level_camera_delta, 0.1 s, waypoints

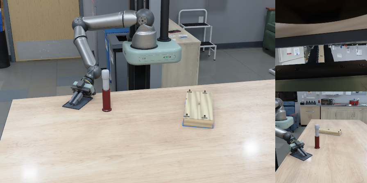R -325 753 1624, -42 43 -80, 89 0 -46, 12. Base. Camera 771, 0 39 92, 100 0 0

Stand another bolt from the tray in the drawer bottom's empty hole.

R500502501500500500500 B500501500
